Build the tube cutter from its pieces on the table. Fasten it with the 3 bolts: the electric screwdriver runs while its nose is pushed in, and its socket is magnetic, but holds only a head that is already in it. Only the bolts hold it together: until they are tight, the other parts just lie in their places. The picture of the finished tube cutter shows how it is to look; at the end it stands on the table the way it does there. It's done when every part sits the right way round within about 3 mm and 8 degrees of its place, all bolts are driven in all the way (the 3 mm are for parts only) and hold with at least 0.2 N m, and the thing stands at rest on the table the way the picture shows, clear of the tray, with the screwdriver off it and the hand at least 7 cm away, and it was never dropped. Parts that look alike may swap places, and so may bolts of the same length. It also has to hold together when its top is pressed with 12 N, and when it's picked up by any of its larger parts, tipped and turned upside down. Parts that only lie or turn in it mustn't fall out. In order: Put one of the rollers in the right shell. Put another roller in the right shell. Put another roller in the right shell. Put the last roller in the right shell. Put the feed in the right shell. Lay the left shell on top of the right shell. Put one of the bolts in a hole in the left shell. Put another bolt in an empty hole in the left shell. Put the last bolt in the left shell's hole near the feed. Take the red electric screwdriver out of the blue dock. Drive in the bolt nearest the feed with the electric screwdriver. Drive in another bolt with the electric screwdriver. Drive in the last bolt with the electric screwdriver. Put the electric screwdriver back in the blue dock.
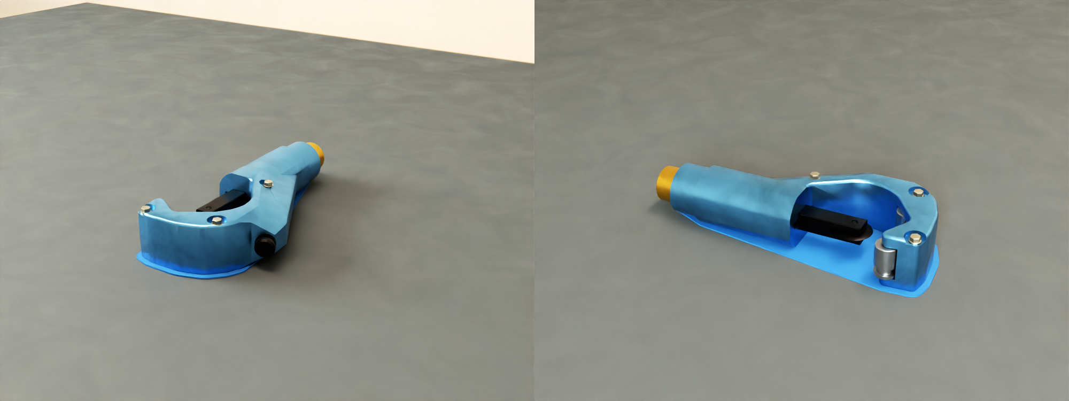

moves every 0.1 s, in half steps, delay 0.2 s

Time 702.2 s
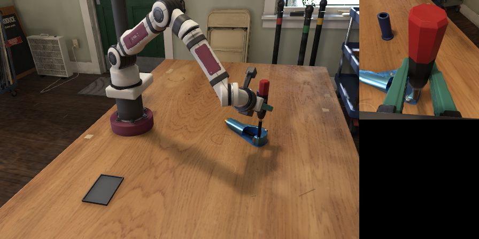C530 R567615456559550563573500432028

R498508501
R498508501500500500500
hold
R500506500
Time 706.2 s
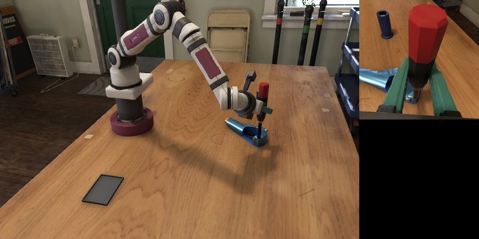C530 R567617456559550563573500432028

hold
hold
hold
hold
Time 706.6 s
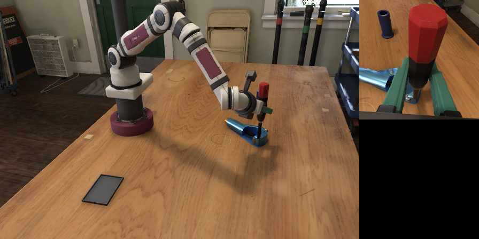C530 R567617456559550564573500432028

hold
hold
hold
hold
hold
R498508501
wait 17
R500506500
R500504500
R498500501
R498494501
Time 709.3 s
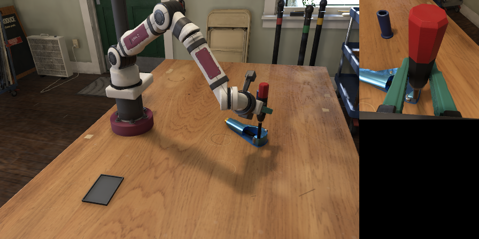C530 R567617456559550563573500432028

R498488501
R500478500
R501464502499498503500
R508464509
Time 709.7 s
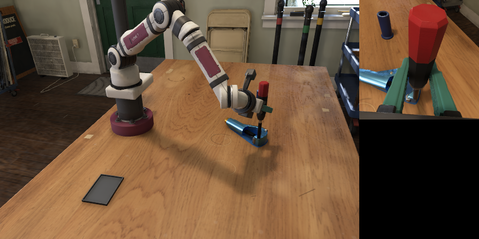C530 R567616456559550563573500432028

R519470521
R527482530498498501500
R534496538
R533506536
